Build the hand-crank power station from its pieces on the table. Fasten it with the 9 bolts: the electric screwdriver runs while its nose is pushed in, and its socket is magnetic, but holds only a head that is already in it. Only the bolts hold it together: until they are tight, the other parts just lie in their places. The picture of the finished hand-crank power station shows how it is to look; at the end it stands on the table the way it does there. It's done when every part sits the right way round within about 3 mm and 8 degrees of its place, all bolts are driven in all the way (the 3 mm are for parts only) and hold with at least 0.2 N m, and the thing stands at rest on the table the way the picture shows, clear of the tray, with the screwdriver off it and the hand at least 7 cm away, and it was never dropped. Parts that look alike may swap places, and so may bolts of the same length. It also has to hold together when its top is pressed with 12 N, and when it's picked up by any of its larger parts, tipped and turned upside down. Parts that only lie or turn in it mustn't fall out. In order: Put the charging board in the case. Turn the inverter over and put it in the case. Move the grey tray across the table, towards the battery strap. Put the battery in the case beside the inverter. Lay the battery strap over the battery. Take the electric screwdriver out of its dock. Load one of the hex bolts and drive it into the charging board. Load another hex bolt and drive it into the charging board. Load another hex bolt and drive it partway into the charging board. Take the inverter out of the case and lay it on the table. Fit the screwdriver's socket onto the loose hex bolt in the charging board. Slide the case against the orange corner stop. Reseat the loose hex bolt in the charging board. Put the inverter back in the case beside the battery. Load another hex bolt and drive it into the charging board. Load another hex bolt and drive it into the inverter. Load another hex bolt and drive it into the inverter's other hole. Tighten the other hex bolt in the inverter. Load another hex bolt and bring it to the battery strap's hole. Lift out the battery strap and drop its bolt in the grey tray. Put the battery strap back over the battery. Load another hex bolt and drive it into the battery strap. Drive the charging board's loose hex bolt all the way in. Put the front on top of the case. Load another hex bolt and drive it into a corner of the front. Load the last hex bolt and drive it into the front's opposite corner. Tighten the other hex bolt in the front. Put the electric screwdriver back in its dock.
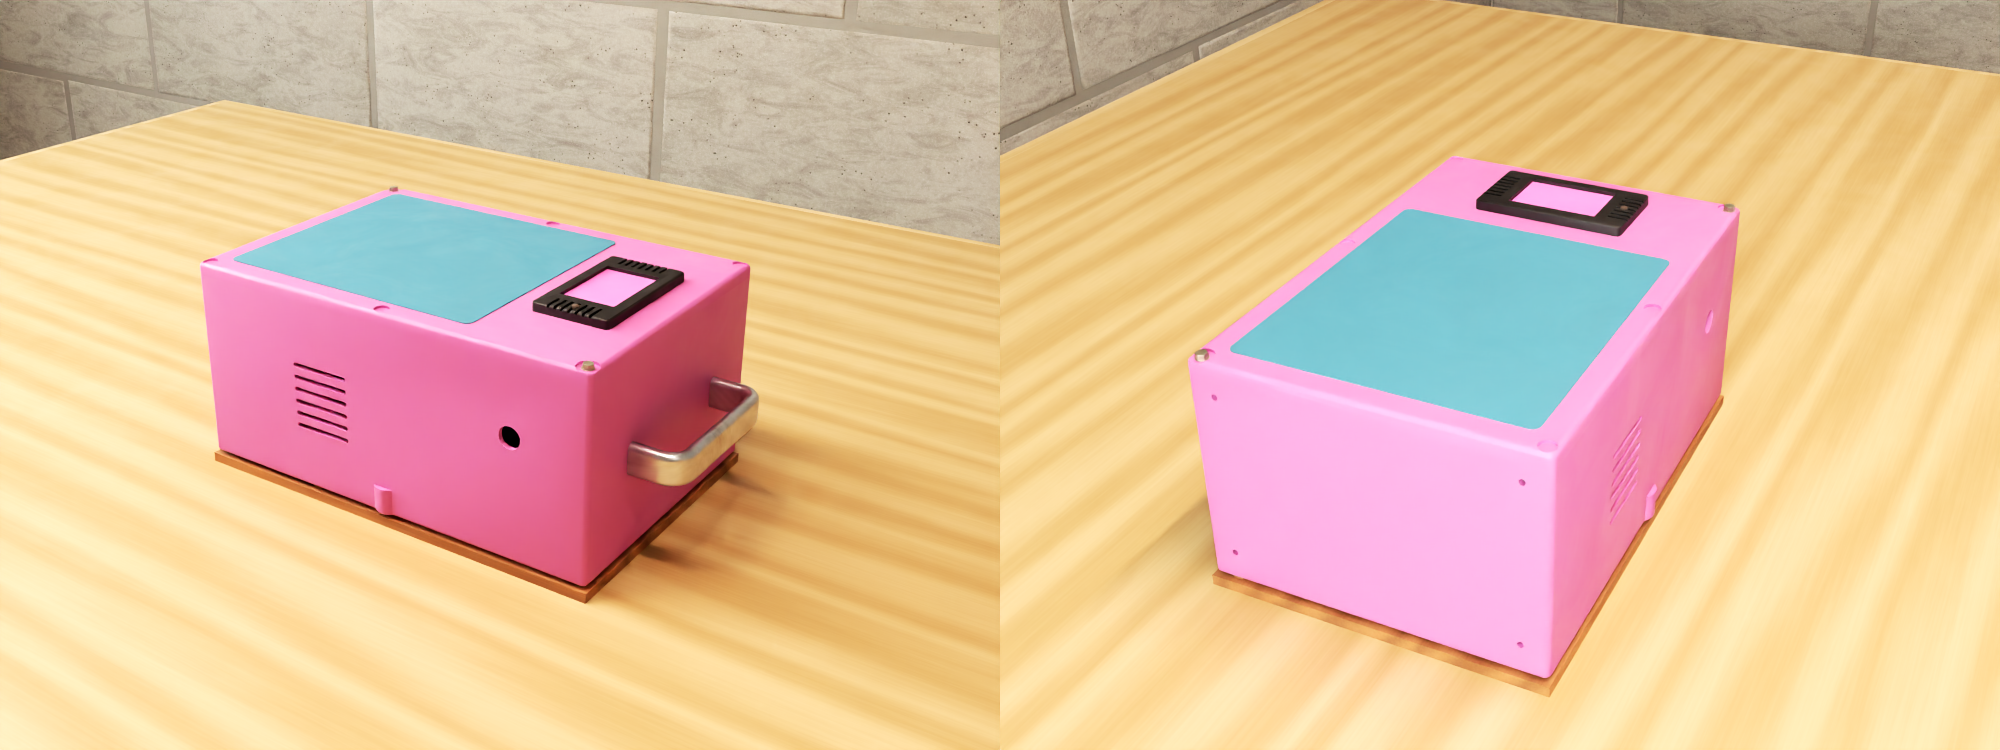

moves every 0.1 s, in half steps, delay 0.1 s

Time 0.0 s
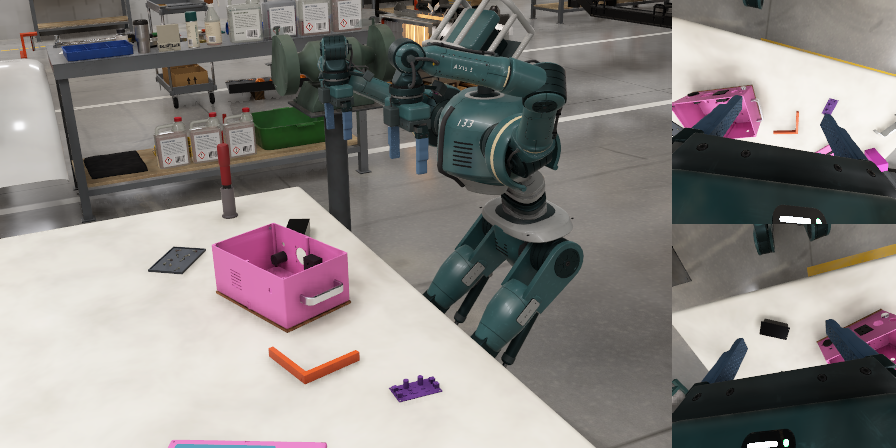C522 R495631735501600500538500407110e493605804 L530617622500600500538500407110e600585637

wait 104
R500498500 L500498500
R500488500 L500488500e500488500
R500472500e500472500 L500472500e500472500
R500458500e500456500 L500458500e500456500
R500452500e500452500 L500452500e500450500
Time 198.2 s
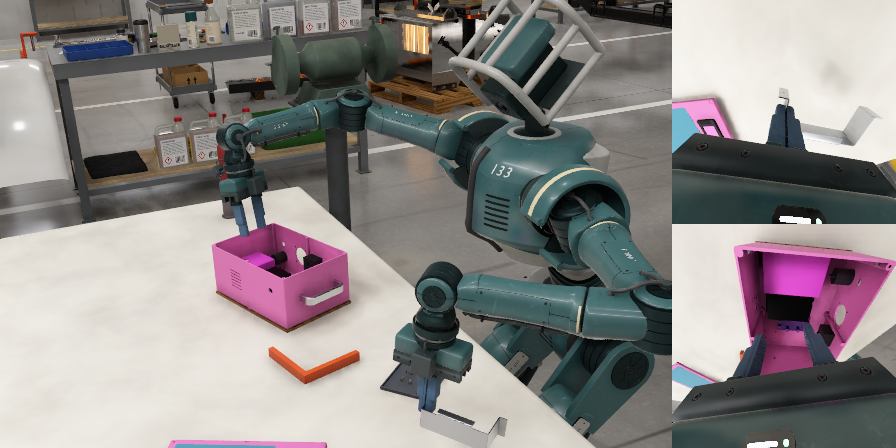C522 R445664652517597483547508588053e503607697 L526680506490599504584510446001e601629478

R537478429458448486500 L464468597498546510500e428512505
R537478431456450488500 L466474597498546510500
R539476429452450490500 L464478597498546510500
R539476431450454492500 L465480593498546510500
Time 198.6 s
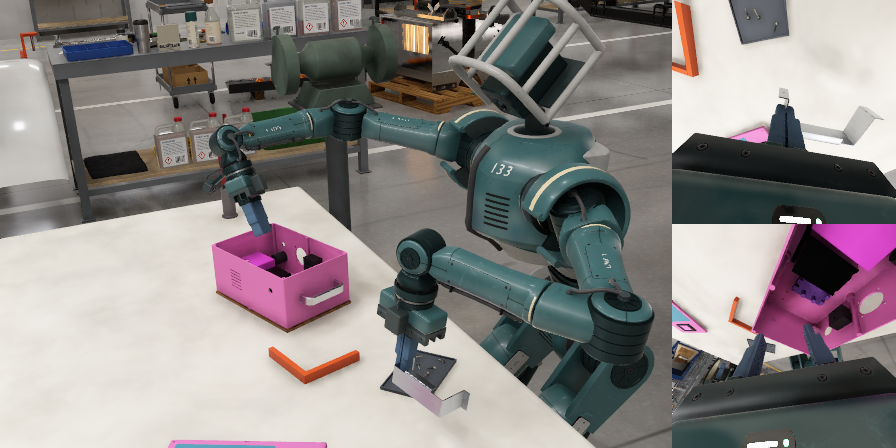C522 R453659637536586465513532594053e500611691 L518673526485599507560514421001e586632479

R539474431448456496500 L465476593496546510500
R537476431446460498500 L466474595494546510500
R537476431444462498500 L466474597494546510500e408496541
R534476433444466500500 L464474595496544512500
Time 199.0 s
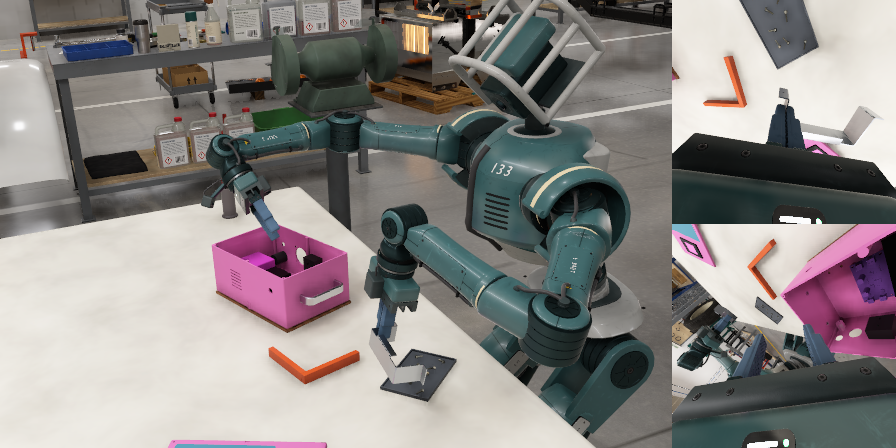C522 R461653622553568450486565575053e498618687 L511669547481598509529514405001e567635485

R532474435442468502500 L466474597494544512500
R530474441444474504500 L466474599494546512500
R526478449448478504500 L464474599494546512500
R519484463462484503500 L464474597491544514500
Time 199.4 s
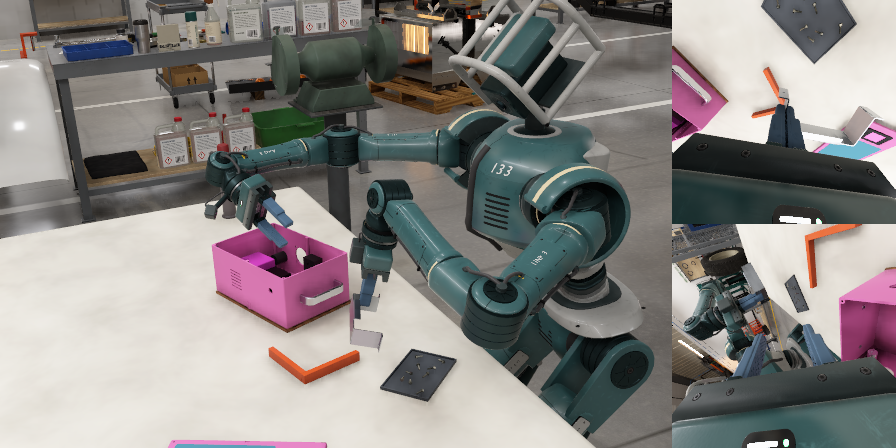C522 R468648609565546440471588537053e496625681 L504663567477597512495511401001e548633497

R511492476476492501500 L466474595491544514500
R506496488 L464474595491544514500
R502500496496500500500 L463472591491544514500
L465472585489540514500
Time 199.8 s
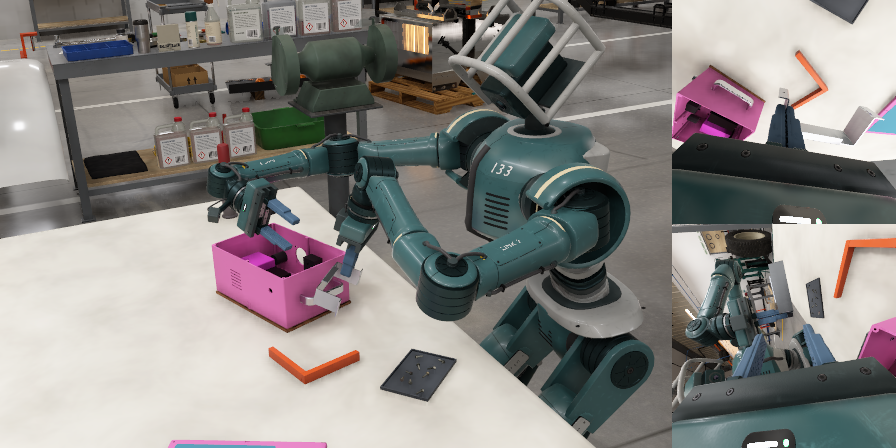C522 R471646603570535437468593516053e496629679 L496658588472595514462503407001e534629512

L471474577492536512500
L480482557494526510500
L489490536496518506500
L493496516
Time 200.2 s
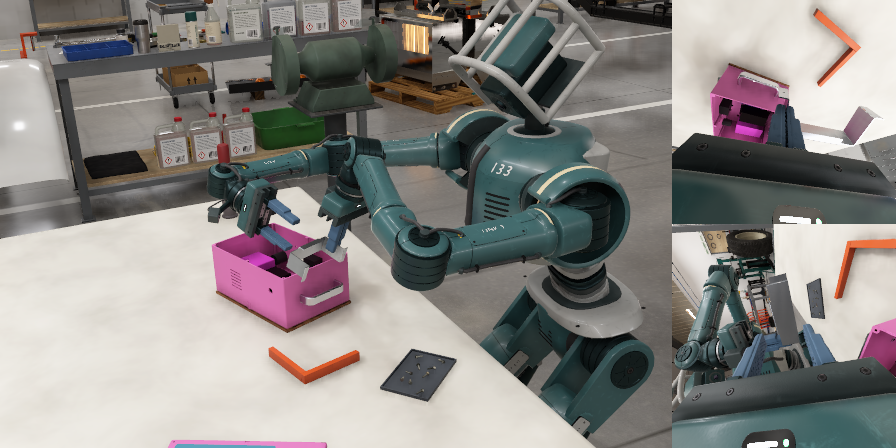C522 R471646603569534437468594515053e496629679 L490653603469594515440493421001e526624526

L498498506500502502500
hold
hold
hold
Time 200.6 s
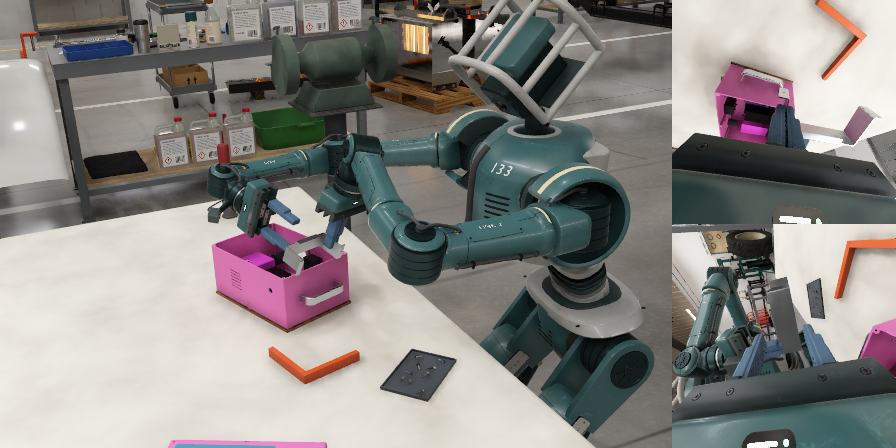C522 R471646603569534437468594516053e496629679 L489653606468593516437491423001e526623528

hold
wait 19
R502500498
R506502494500498500500
R512506490
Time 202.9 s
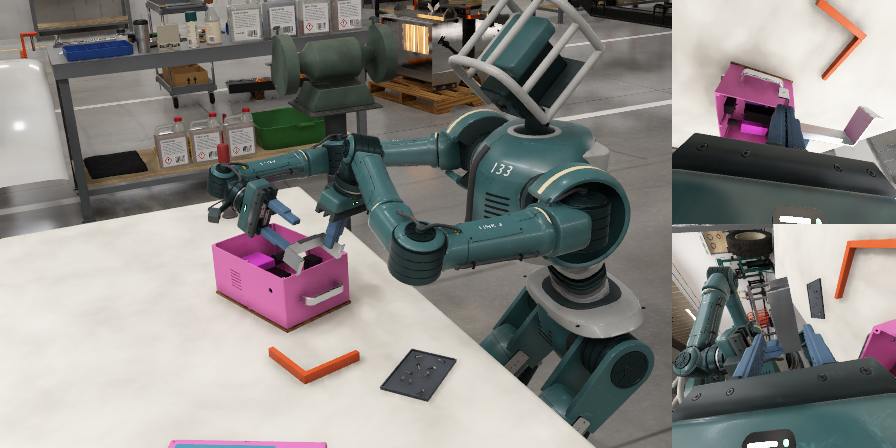C522 R471646603570534437468593516053e496629679 L489653606468593516437491423001e526623528

R519510485502498500500
R521512483502498500500
R521512481
R517510485e500498506
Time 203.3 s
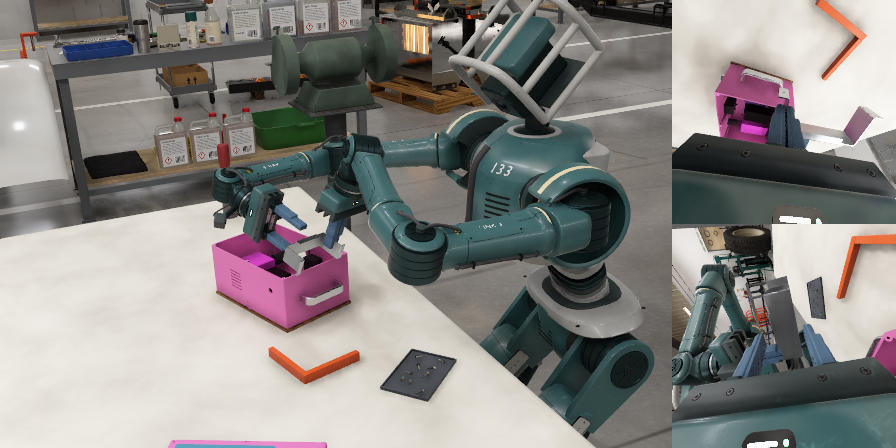C522 R475648599571535438468593516053e496630679 L489653606468593516437491423001e526623528

R510506490
R504502496
hold
hold
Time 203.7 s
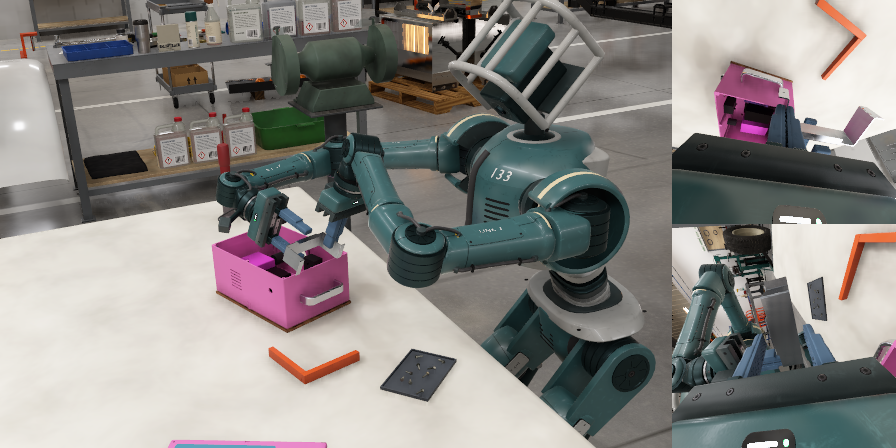C522 R477649597571535438468593516053e496630680 L489652606468593516437491423001e526624528

R500500500500500500460
R500500500500500500460
R500500500500500500460
R500500500500500500460
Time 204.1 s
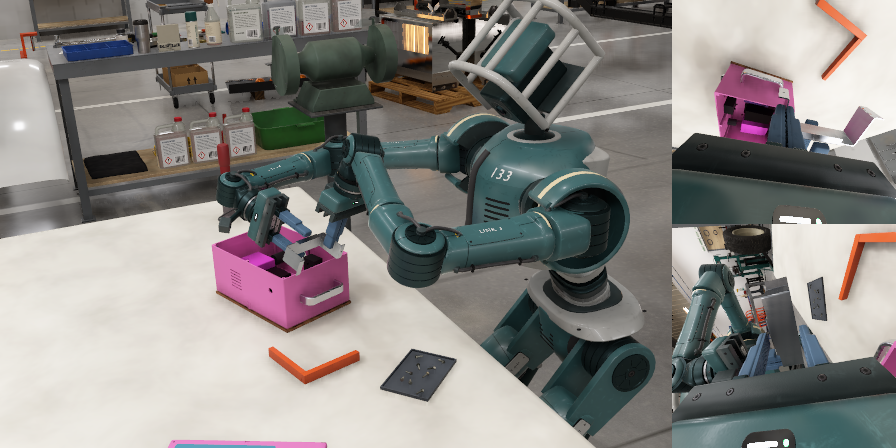C522 R477649597571535438468593516038e496630680 L489653606468593516437491423001e525624528

R500500500500500500463
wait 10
L500500500500500500519
hold
hold
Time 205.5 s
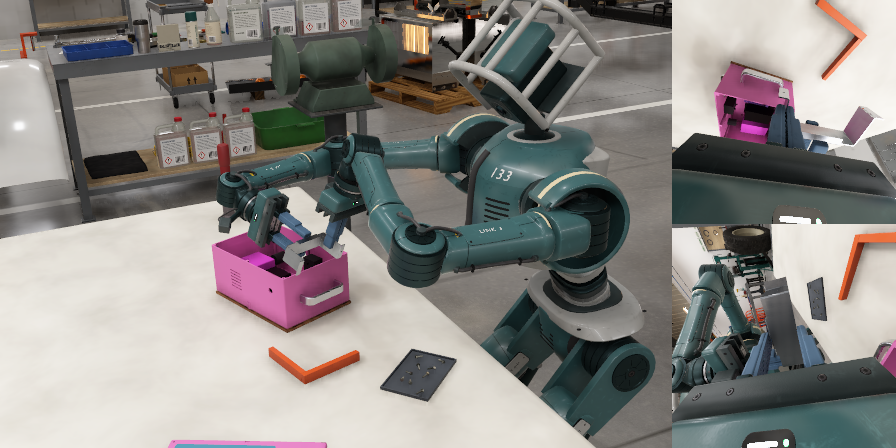C522 R477649597570535438468593516037e496630680 L489653606468593516437491423004e526624528

hold
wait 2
L500498498
L502494498
L506486496
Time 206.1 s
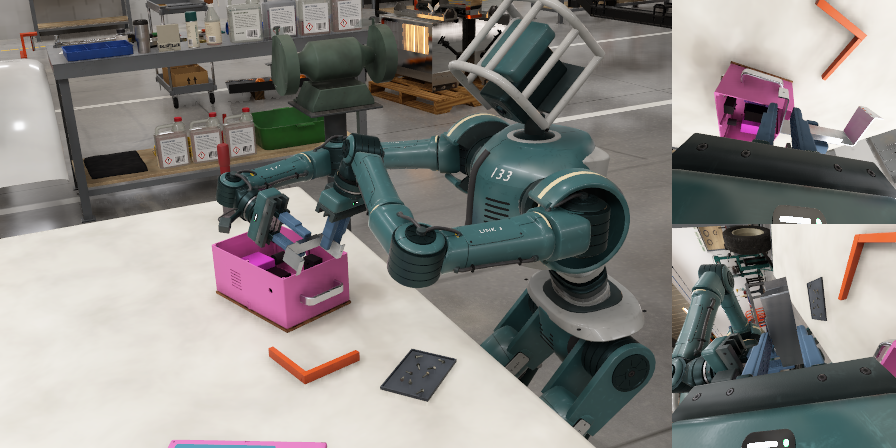C522 R477649598570535438468593516037e496630680 L489653605468593516437491423020e526624528

L508476496
L510466494
L514462495
L514466495
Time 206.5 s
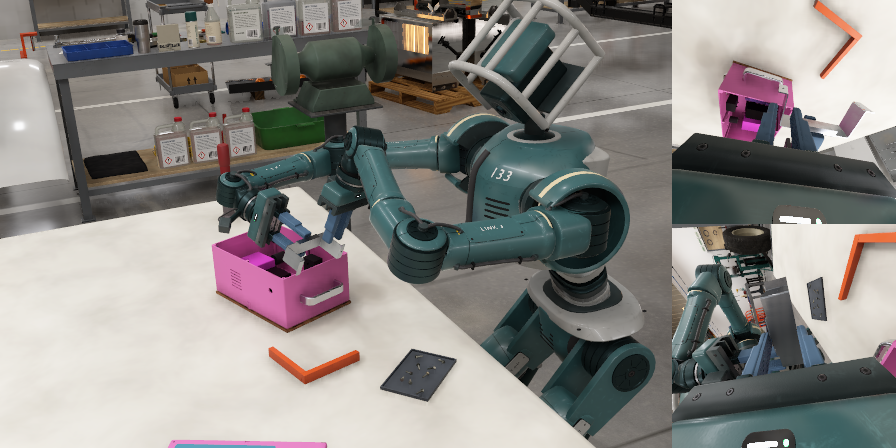C522 R477649598570535438468593516037e496630680 L490648605468593516437491423020e526622527

L510474496
L506484498
hold
L502498500
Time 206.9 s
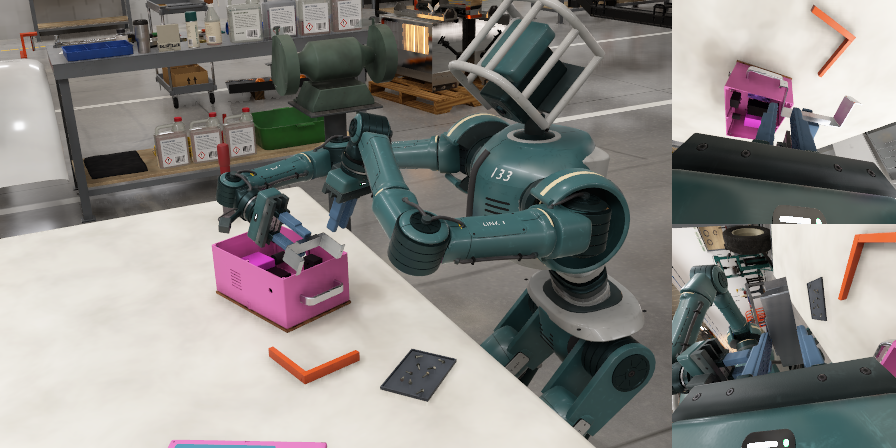C522 R477649597570535438468593516037e496630680 L493642604468593516437491423020e526619527

hold
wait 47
R500500502 L500500498
R494498512506500506500 L500500494502492498500
R487498526514500511500 L503500486506482496500
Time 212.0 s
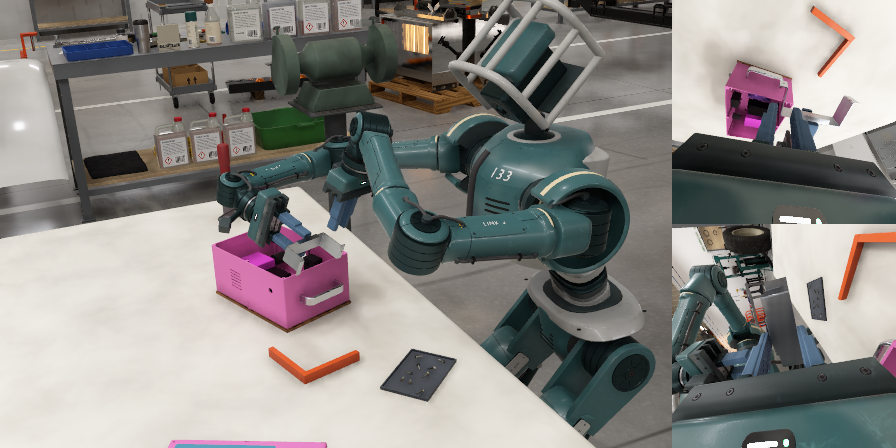C522 R477649598570535438467593516037e496630680 L493642604468593516437492423020e526618527

R474498547523502519500 L505500474510464492500
R462500567531504527500 L507500464514450489500e513494470
R453500582537504531500 L510500458519440485500e519484463
R449502588537506531500 L510500454519434485500
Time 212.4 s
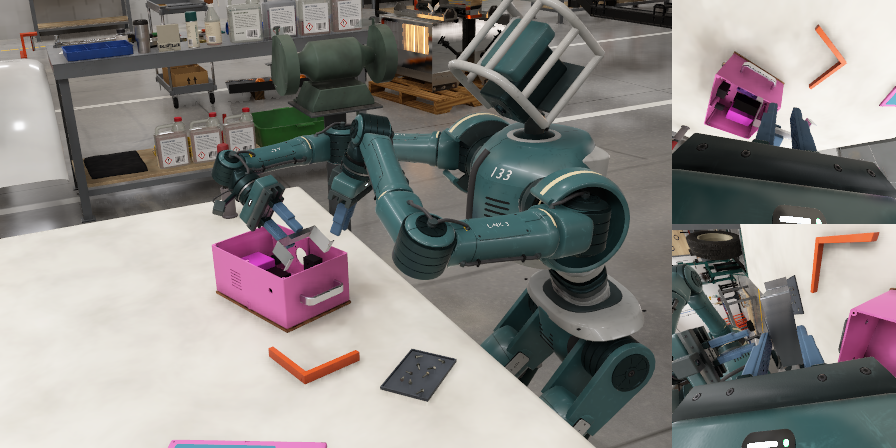C522 R471649609562557446454582534037e497623683 L494642598469594515462502408020e528618523

R446504594537506533500 L510500450519430485500
R446504598537506533500 L512498448519430485500
R446508598537506533500 L512498448517430485500
R444512598537506533500 L512500448517430485500e527490461
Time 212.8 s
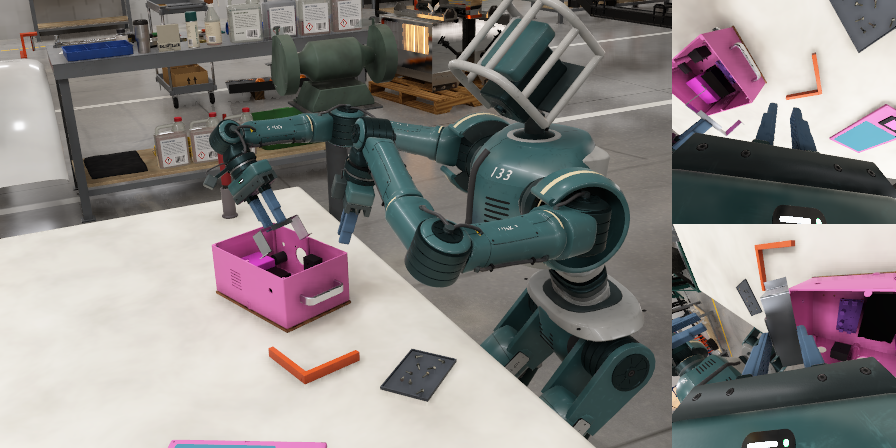C522 R459650629543582462439557555037e499614689 L497642587473595513513517402020e532618515

R444516600537508535500 L510500450517430487500e534480459
R448516598537508537500e519474533 L510498450517430487500
R453520590535508535500 L510498450515428487500
R457520576531508533500 L510500450515428487500
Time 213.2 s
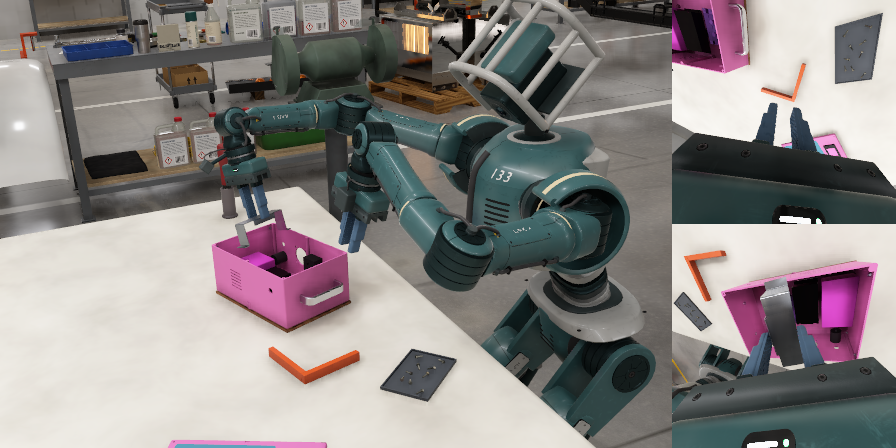C522 R448654650518597485432523570037e502609695 L499641577476596512561525425020e539616507

R466520557525506525500 L512502450515428487500
R477514537515504517500 L514500450515430487500
R489508518508502508500 L512498450512430488500
L510498450510428488500
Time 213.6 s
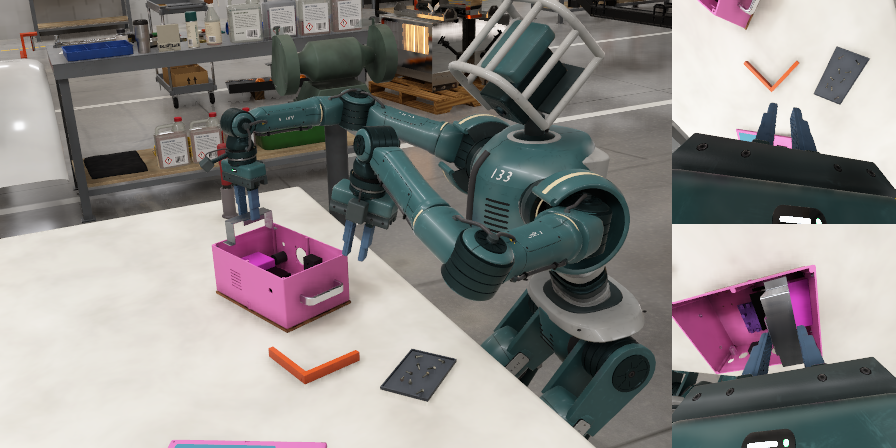C522 R441658661501600500433501574037e505607700 L501641566479597510592523468020e545616500

R500498500 L510498452510428488500
L512500450510428488500e533494475
L512500450510428488500
L512500448508428488500
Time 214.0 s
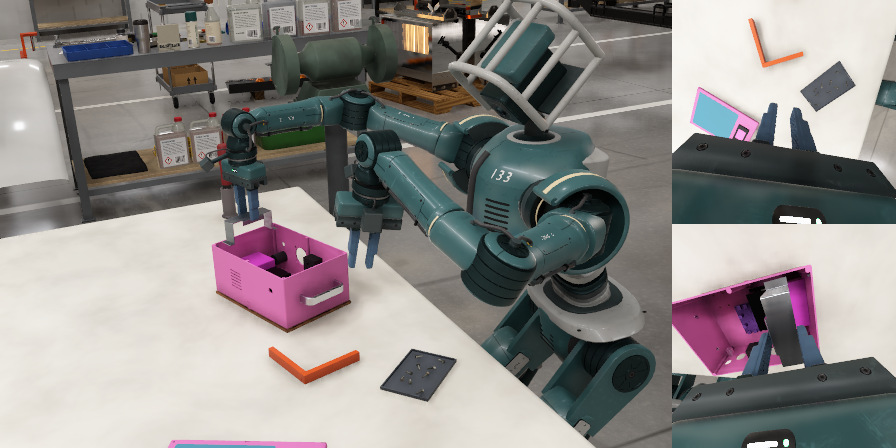C522 R441658661501600500433500574037e505607700 L503641556483598508596515521020e551616495

L512502450508428488500
R500500500 L512502452508426490500
L510498452506426490500
L510496450506428490500
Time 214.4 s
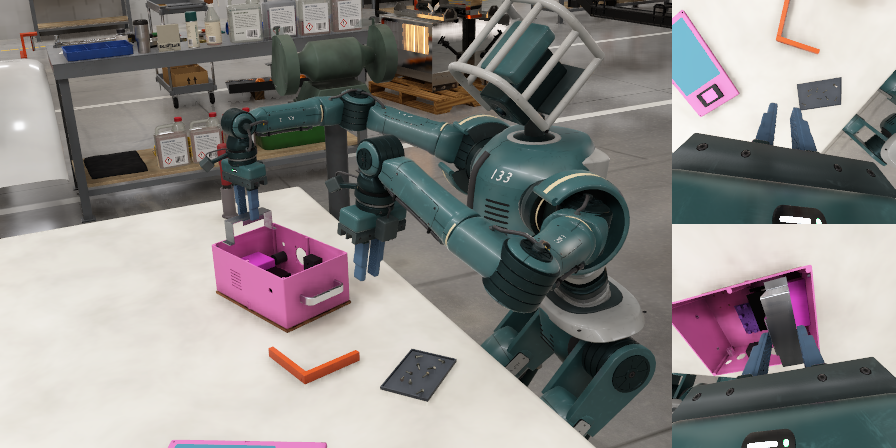C522 R441658661501600500433500574037e505607700 L506642545486599506572505569020e558616490

L512498450504428492500
L512498448504426492500
L510500448504428492500e531494485
L510500448504428492500
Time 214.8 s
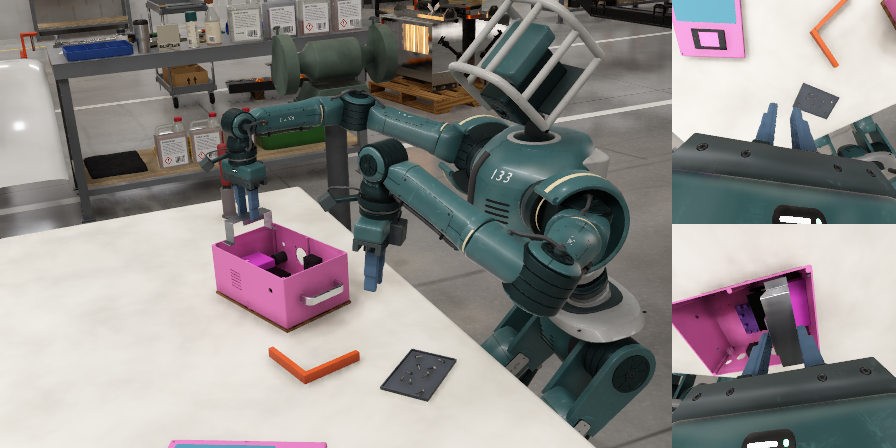C522 R441658661501600500433500574037e505607700 L508641534490599504527499596020e564616486

L510500448502428492500
L512500450502428492500
L512498450502428492500
L514498452500428494500e532486491
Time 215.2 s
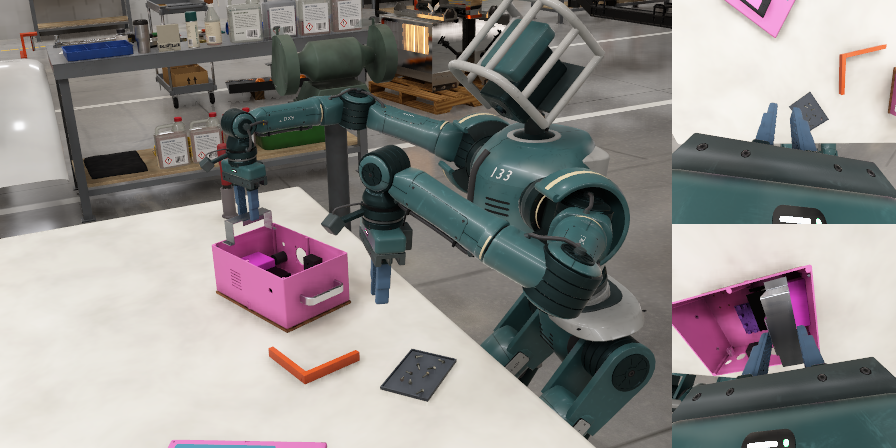C522 R441658661501600500433500574037e505606700 L510641523494600502474496596020e570616484

L512500452500426494500
L512500452500426494500
L510500454498432494500
L508500458498440496500
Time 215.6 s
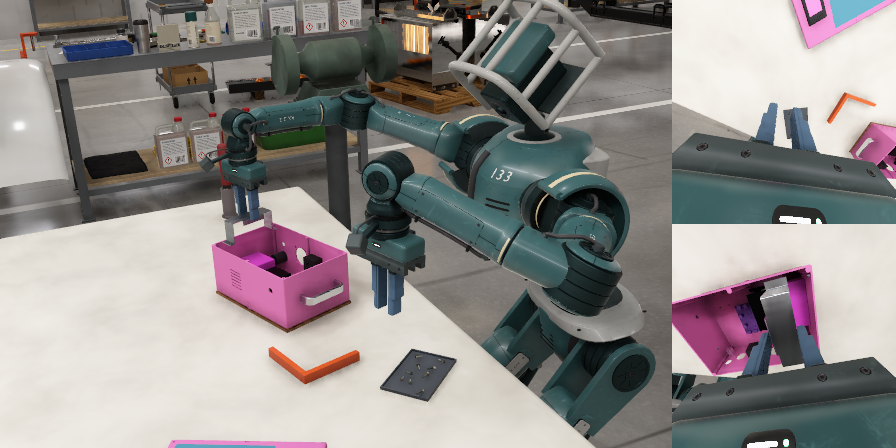C522 R441658661501600500433500574037e505607700 L513641513498600501428498570020e576615482

L505500470498454496500
L505500482500470498500
L502498492
L500498498500496500500
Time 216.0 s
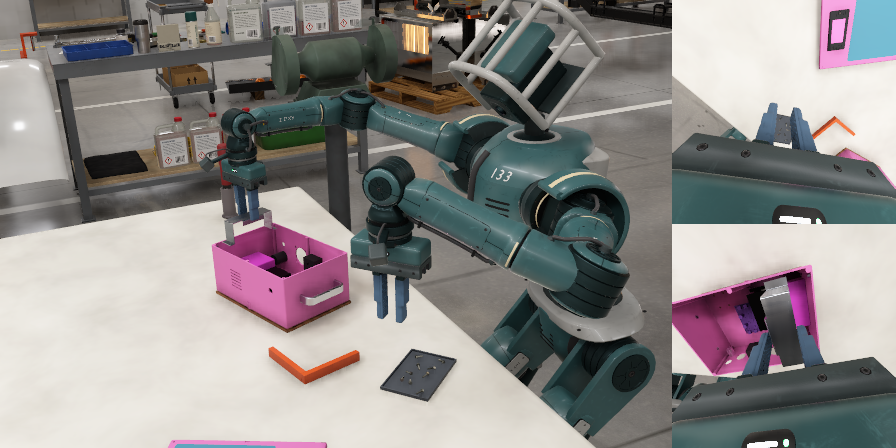C522 R441658661501600500433500574037e505607700 L514641507500600500411500545020e579615481

L500500500
hold
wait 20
R500502500
R500506500
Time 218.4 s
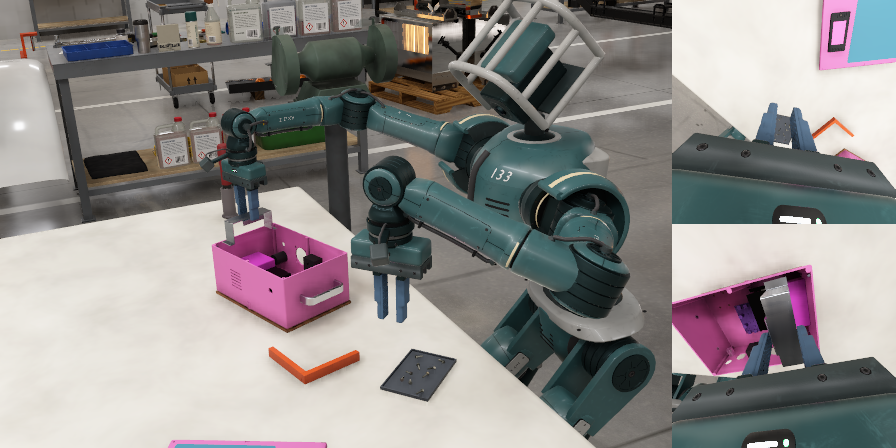C522 R441658661501600500433500574037e505607700 L514641507500600500411500545020e579615481

R500512502502498500500
R500522502
R500530502502500498500
R500534502
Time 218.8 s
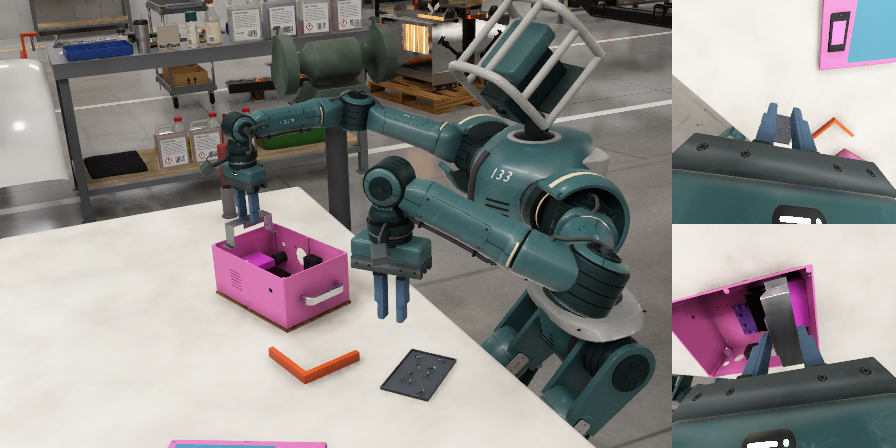C522 R441661662501600501432500574037e505608700 L514641507500600500411500545020e579615481

R498536500
R500540500
R500536500
R500532500
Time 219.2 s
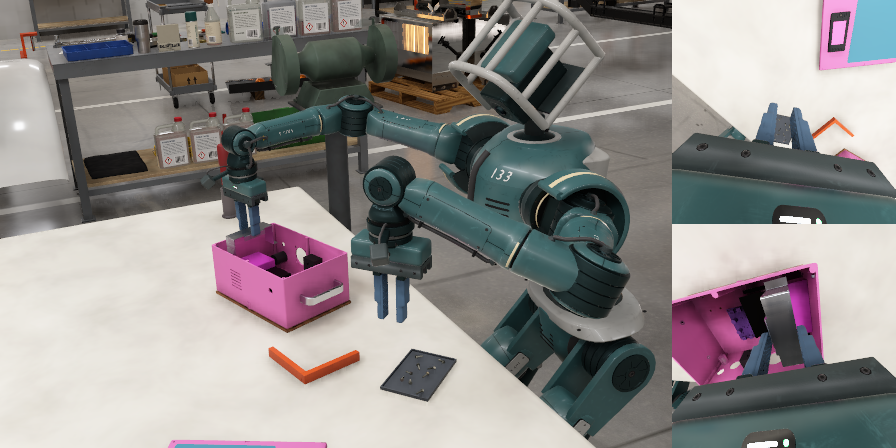C522 R441669662502600502433500574037e504611700 L514641507500600500411500545020e579615481

R500526500
R500518500
R500510500
R500504500
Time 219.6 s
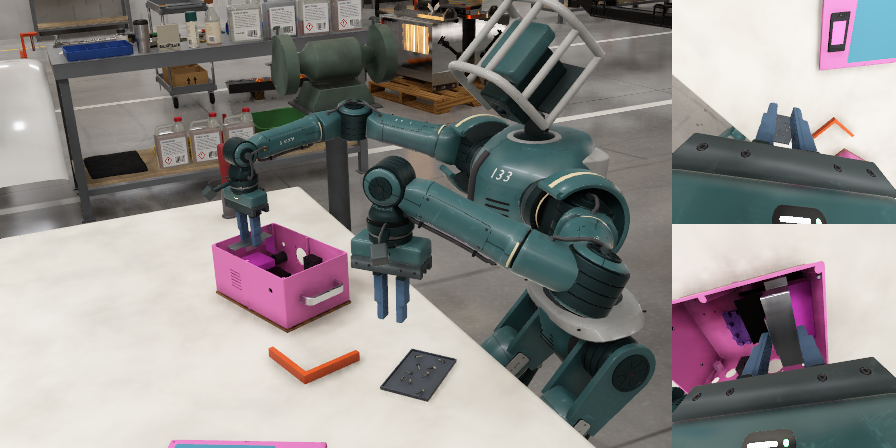C522 R441674662502600502433500574037e504614701 L514641507500600500411500545020e579615481

hold
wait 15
R500500498
R500502498
hold
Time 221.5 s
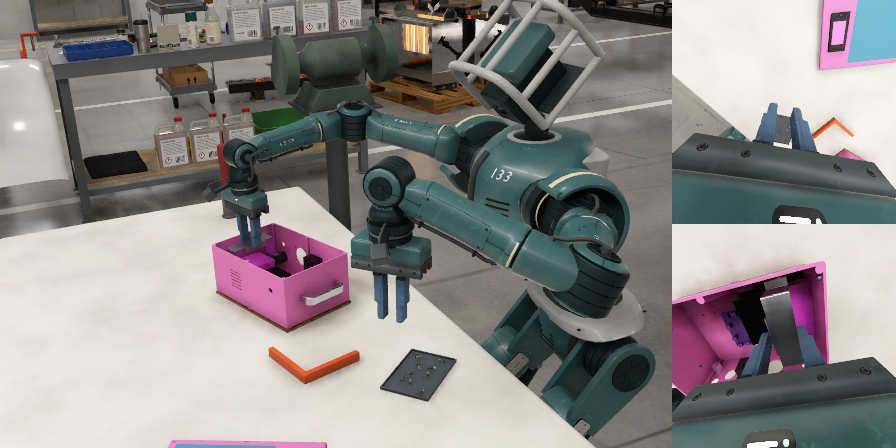C522 R441675662502600502433500574037e504614701 L514641507500600500411500545020e579615481

R500504500
R500506500
R500508500
R500510500
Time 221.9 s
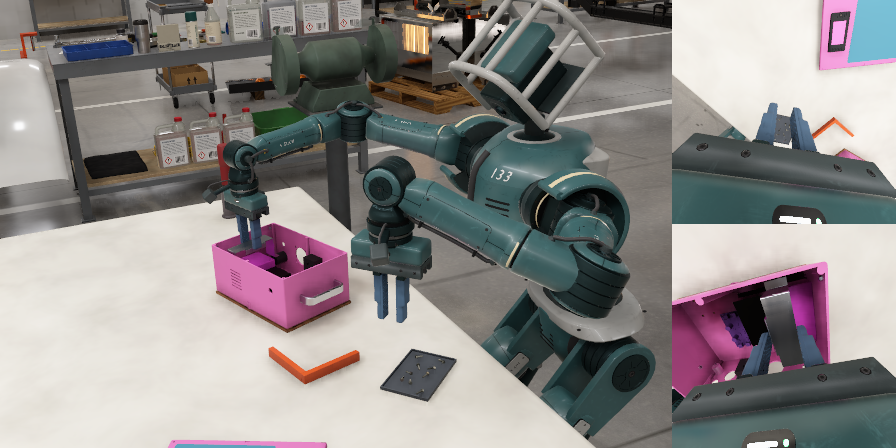C522 R441676662502600502433500574037e504614701 L514641507500600500411500545020e579615481

R500512500
R500512502
R498512502
R500512500
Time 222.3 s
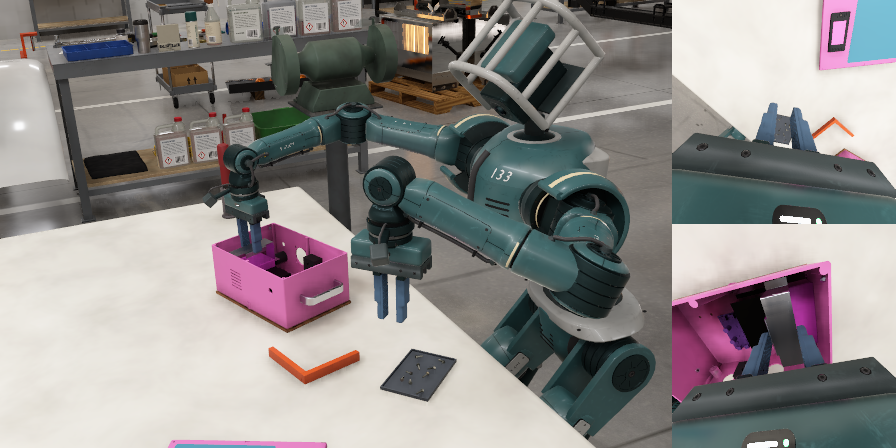C522 R441678662502600502433500574037e503615701 L514641507500600500411500545020e579615481

R500512498
R500510498
R500510500
R500512500
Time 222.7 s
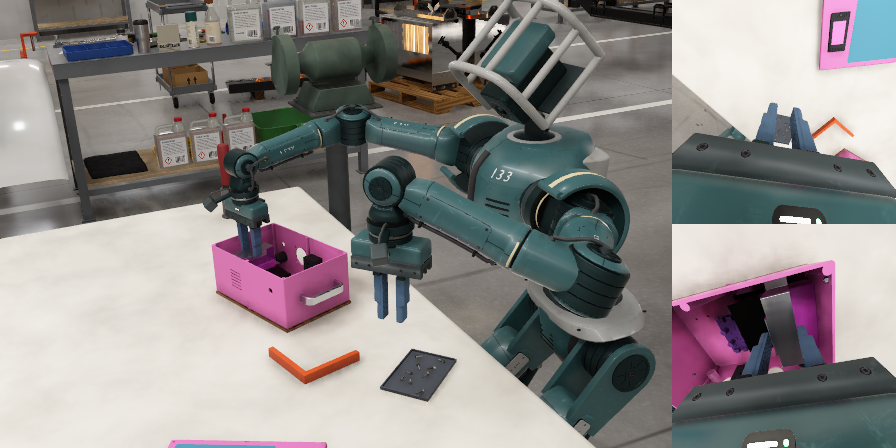C522 R441681662502600502433500574037e503616700 L514641507500600500411500545020e579615481

R500512500
R500510498
R500510500
R498510500
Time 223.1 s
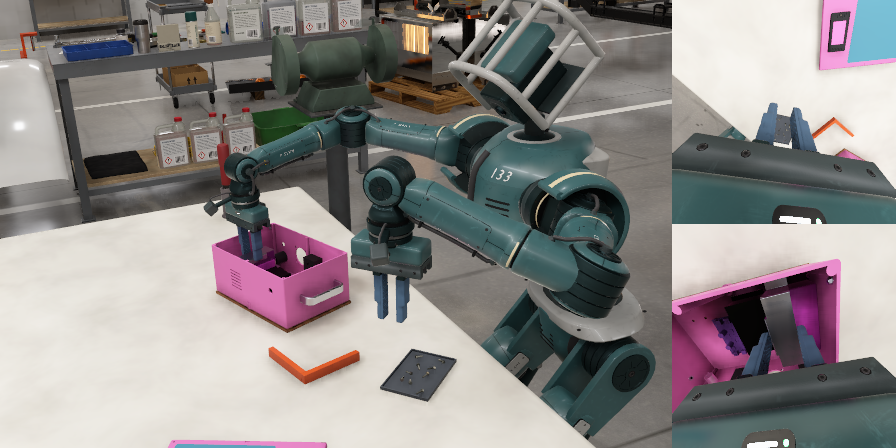C522 R441683662502600502433500574037e503617700 L514641507500600500411500545020e579615481

R498510502
R498508502
R500508502
R500508500
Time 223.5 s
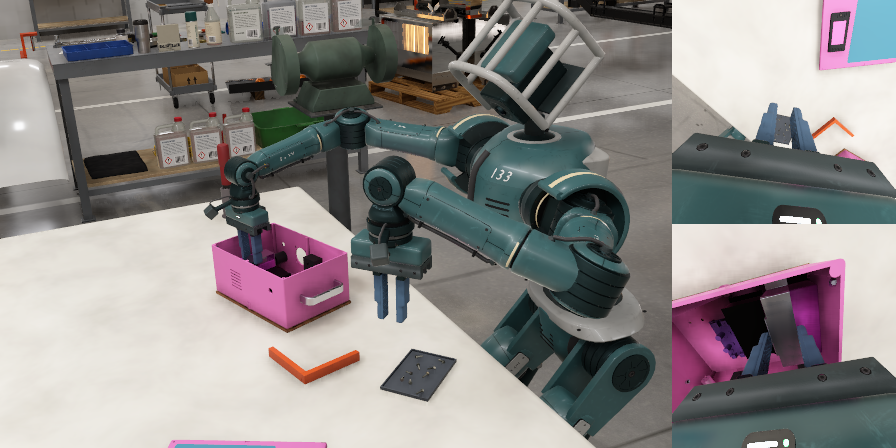C522 R441685662502600502433500574037e503618700 L514641507500600500411500545020e579615481

R498508500
R498506500
hold
hold
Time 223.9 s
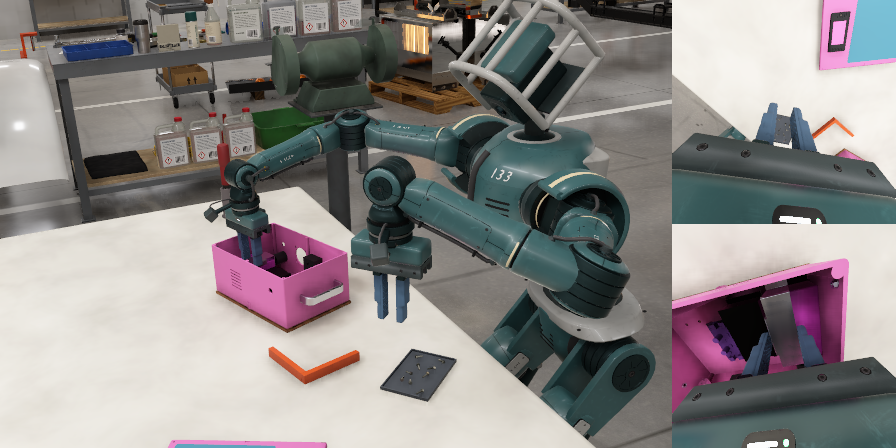C522 R441687662502600502433500574037e503619700 L514641507500600500411500545020e579615481

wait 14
R500500500
R500502500
hold
R500502500500500500514
R500500500500500500507
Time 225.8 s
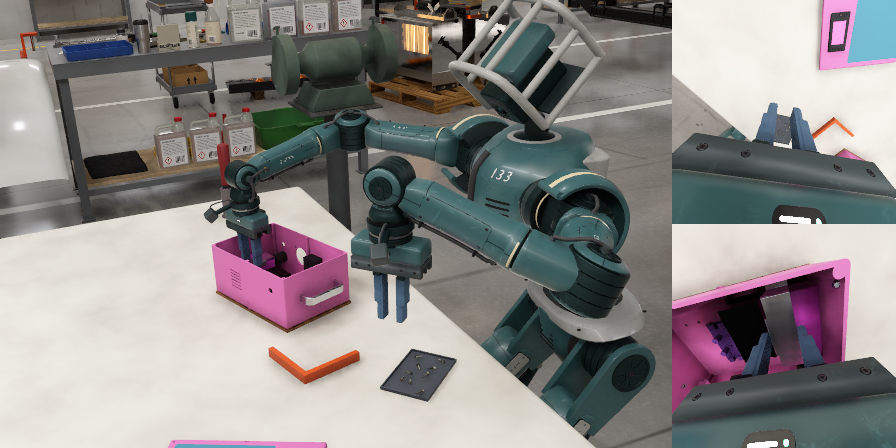C522 R441688662502600502433500574037e503619700 L514641507500600500411500545020e579615481

hold
hold
hold
hold
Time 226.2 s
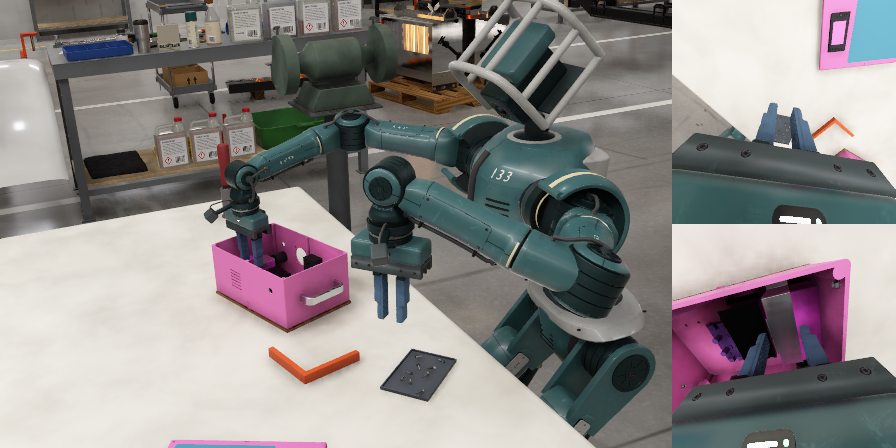C522 R440688662502600502433500574044e503619700 L514641507500600500411500545020e579615481

hold
R500496500
R500490500e500488498
R500480500
R500470498
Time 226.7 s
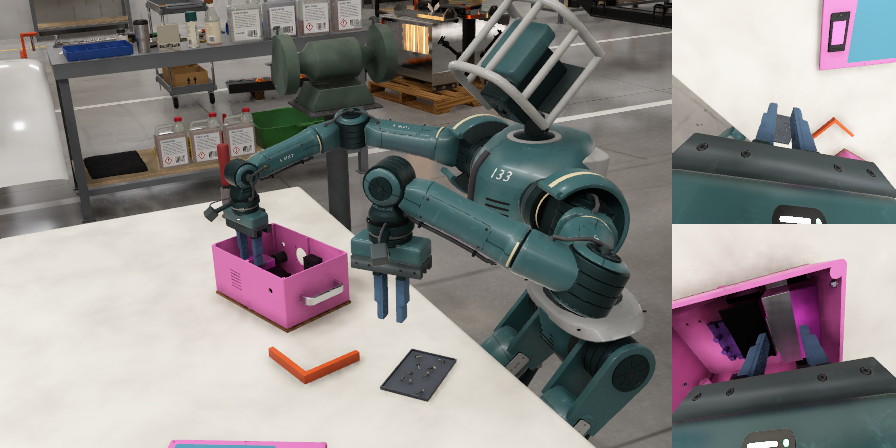C522 R440686662502600502433500574044e503618700 L514641507500600500411500545020e579615481

R500462500
R500462500
R502470500
R500478500
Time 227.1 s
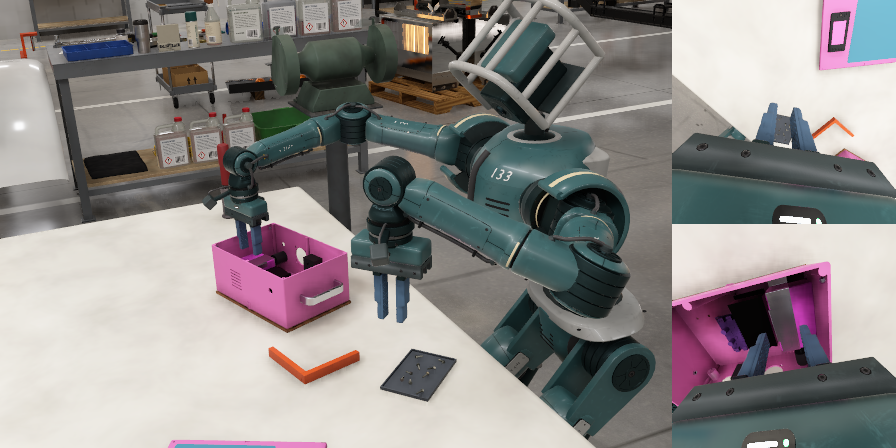C522 R441679662502600502433500574044e503615700 L514641507500600500411500545020e579615481

R500488502
hold
hold
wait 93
R500494500
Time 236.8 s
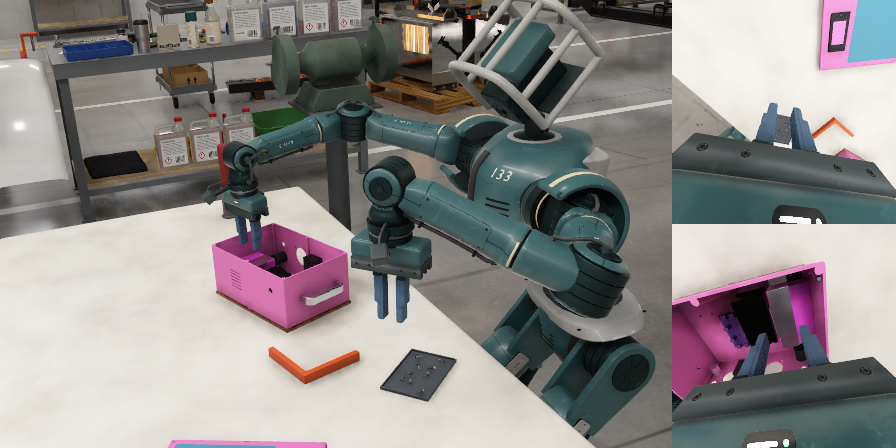C522 R441677662502600502433500574044e504614700 L514641507500600500411500545020e579615481

R498484500
R498466498
R500450498
R502446500
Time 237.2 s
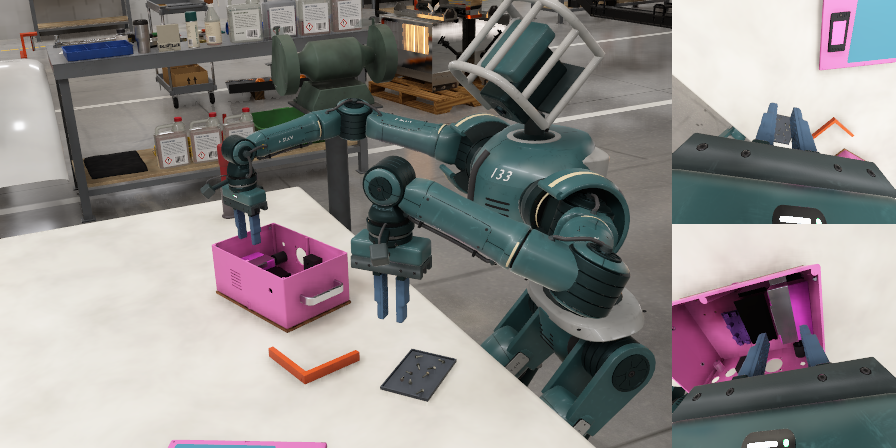C522 R440672662502600502433500574044e504613700 L514641507500600500411500545020e579615481

R502456500
R500474500
R500488500
hold
